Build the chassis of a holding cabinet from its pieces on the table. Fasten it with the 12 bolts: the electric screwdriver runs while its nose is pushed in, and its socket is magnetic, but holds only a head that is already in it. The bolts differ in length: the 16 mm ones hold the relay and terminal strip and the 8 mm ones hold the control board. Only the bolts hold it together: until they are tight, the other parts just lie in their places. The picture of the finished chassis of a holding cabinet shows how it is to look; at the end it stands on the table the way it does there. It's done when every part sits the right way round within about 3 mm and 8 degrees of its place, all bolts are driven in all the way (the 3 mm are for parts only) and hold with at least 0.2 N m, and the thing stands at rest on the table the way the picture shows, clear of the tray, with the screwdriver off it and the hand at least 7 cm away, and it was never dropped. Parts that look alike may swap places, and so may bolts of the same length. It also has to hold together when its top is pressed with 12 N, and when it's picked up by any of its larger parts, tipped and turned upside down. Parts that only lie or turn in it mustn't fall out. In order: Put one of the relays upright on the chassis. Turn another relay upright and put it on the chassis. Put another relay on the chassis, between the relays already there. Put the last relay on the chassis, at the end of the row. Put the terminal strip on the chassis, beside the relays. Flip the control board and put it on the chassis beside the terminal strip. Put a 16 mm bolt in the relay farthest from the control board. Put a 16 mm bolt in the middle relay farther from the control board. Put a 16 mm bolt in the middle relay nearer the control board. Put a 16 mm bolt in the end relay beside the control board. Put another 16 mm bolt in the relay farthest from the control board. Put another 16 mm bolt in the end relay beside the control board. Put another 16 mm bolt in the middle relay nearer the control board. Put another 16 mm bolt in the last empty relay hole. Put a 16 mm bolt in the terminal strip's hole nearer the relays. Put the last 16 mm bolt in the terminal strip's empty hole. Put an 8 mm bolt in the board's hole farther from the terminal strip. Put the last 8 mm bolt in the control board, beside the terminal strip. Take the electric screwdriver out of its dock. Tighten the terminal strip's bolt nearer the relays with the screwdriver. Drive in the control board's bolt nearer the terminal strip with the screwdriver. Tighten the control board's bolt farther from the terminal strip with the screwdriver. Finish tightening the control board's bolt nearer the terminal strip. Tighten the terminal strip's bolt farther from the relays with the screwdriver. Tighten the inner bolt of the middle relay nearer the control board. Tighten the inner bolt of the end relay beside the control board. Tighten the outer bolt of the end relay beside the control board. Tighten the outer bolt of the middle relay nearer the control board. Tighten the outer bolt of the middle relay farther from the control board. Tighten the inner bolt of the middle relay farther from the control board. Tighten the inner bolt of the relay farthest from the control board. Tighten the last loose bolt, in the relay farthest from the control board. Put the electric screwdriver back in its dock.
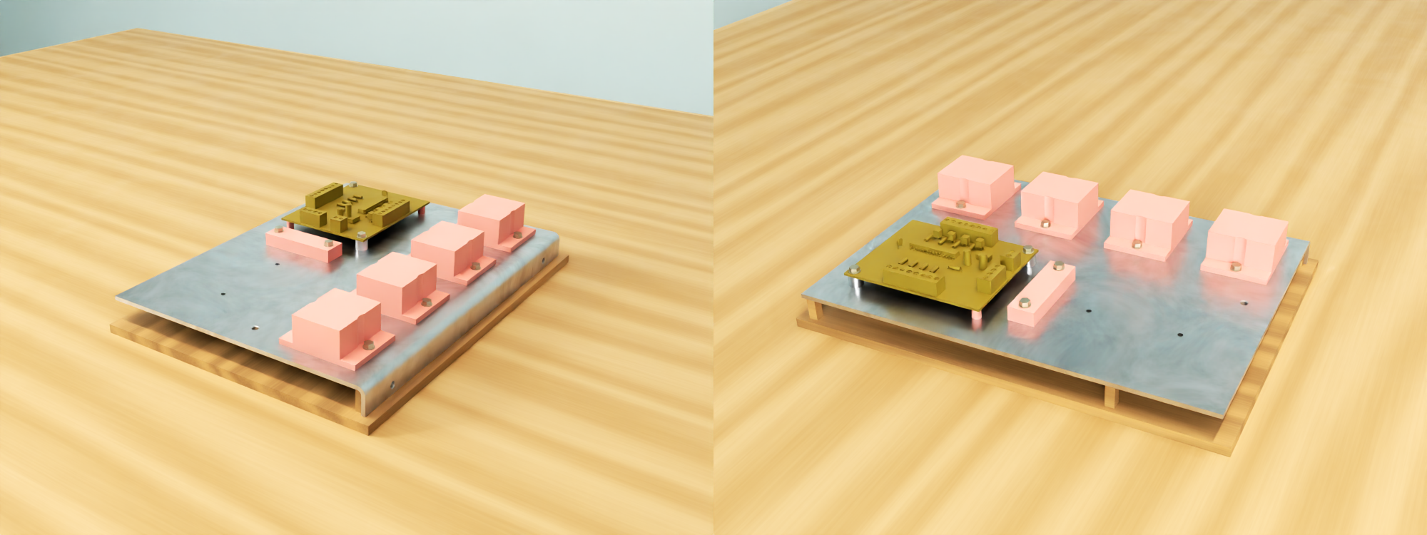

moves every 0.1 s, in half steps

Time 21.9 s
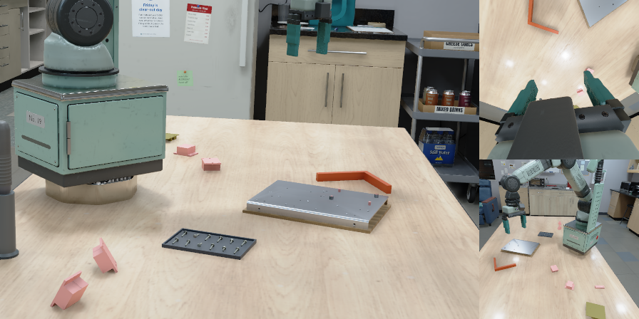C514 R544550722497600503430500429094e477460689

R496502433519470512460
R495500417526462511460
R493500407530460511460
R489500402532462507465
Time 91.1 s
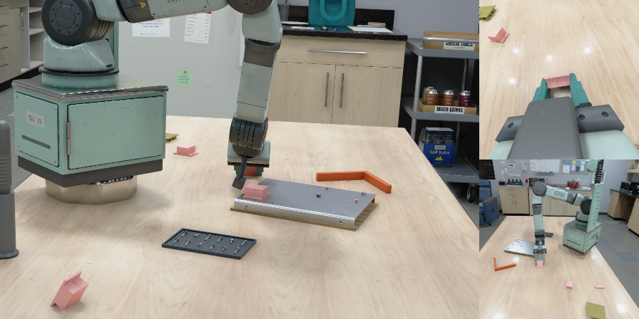C514 R513620714504559581600500495040e508508640

hold
hold
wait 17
R500492500
R501480498
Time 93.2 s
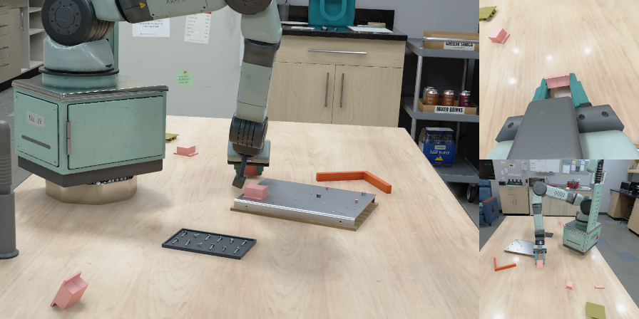C514 R513618714504559581600500495040e508508639

R508460488493498496500
R515444474484496492500
R528442454469496491500
R542452429452496489500
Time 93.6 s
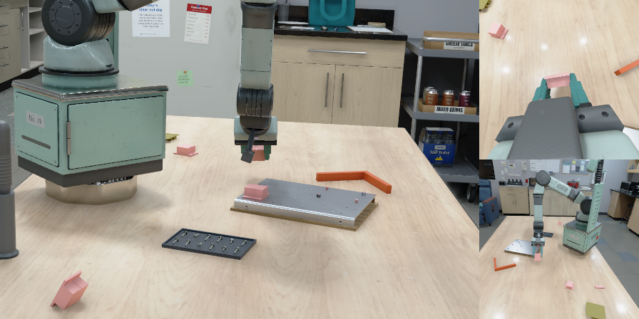C514 R518607706506572569600494498040e503490642

R548466417441500488500
R549480411435504492500
R547492416436506497500
R541500427442508500500
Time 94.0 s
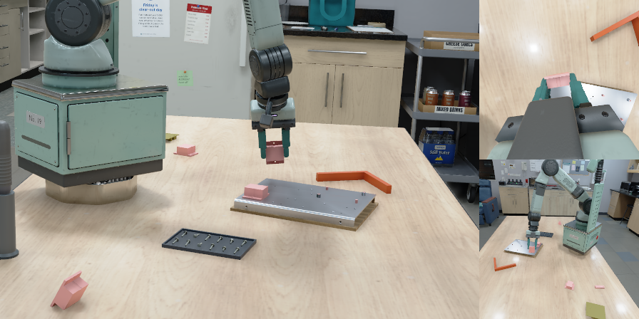C514 R528603687510595530599489499040e494472661

R536502433445510503500
R531502435445510506500
R530500437445512506500
R531500430442514509500
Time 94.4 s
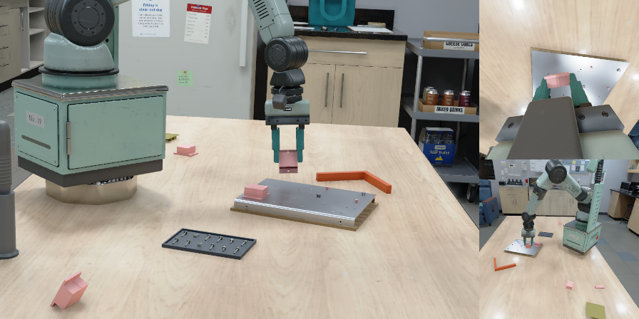C514 R534603673506599490600493494040e489476696

R531500424437514513500
R531500421432516515500
R530498423432520515500e494674597
R530498423431520517500e501694561
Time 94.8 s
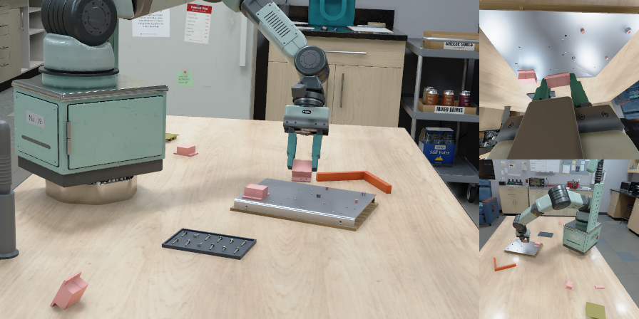C514 R541603656490583445598500482040e487506723

R526502421433522518500e510704521
R521510428437522518500e516694481
R514522436445522517500
R506530452458516512500
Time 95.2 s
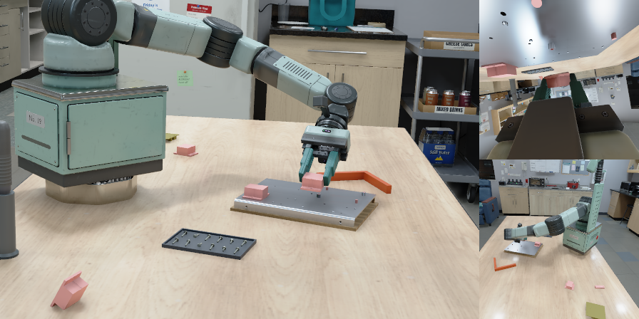C514 R545606642470550419594501466040e491545720

R503538468472510506500
R501534485486504502500
R498526495
R498516499
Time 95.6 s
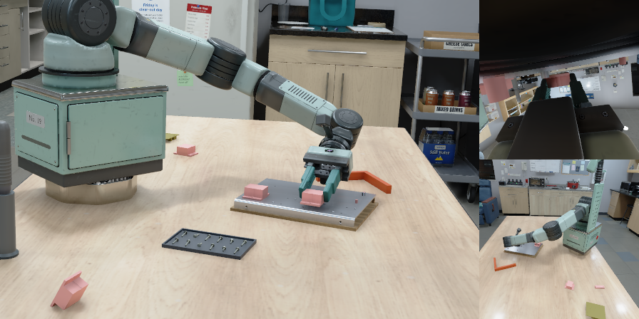C514 R545612639466542416593499463040e493556713

R500508500
hold
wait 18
R502500501
R503500504
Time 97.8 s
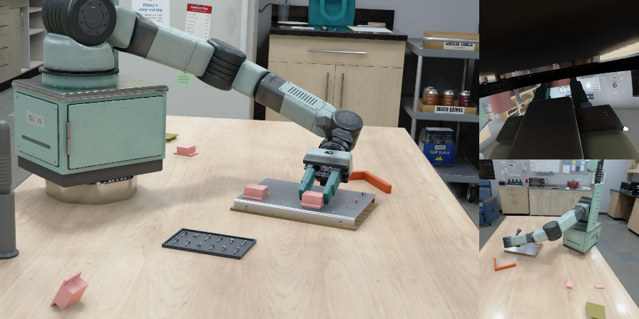C514 R545613639467542416593499463040e493557713

hold
R502502501
R500504500
R500504500
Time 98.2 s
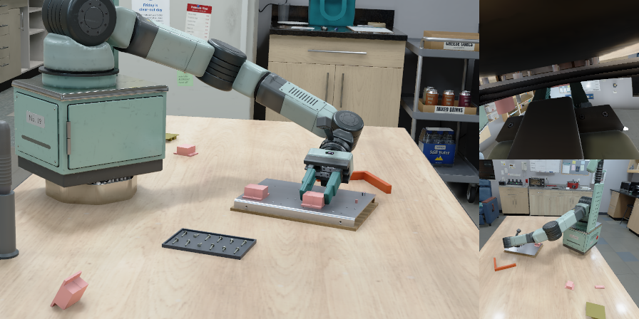C514 R545613639467542416593499463040e493557712

R500504500
R500504500
hold
R500502500
hold
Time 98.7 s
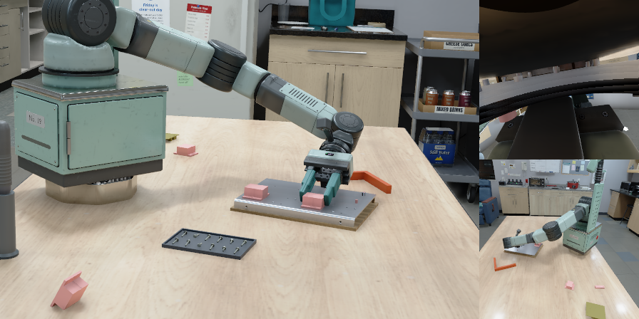C514 R545614639466542416593500463040e493557712

hold
Re493520496
Re493520496
Re495518497
Re495516497
Re495516497
Re495516497
Re495516497
Re495516497
R500502500500500500514
R500502500500500500510
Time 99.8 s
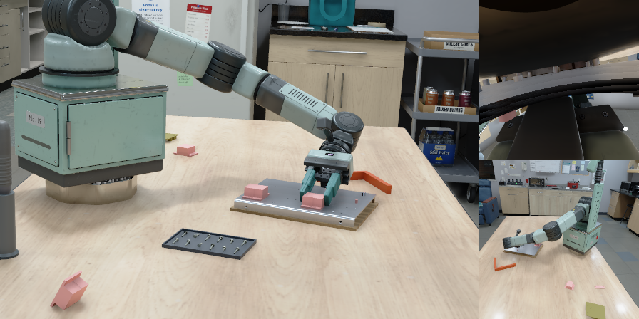C514 R545614639466542416593500463040e493558712

hold
hold
hold
R500498500
hold
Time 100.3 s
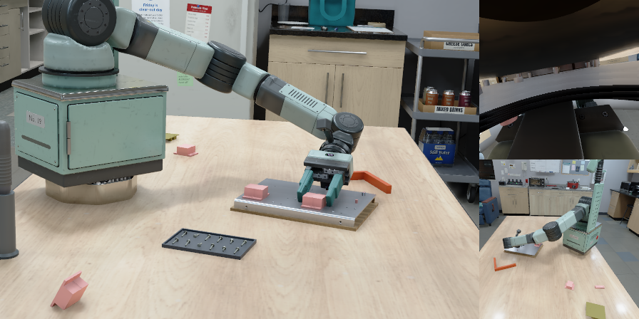C514 R545614639466542416593500463050e493558712

hold
hold
Re492522498
hold
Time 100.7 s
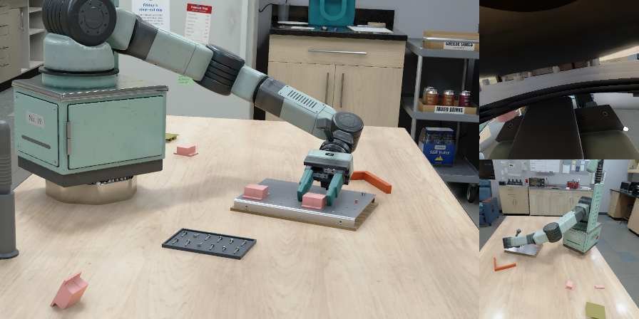C514 R545614639466542416593500463050e492560712

hold
hold
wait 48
R500498500
R500486500
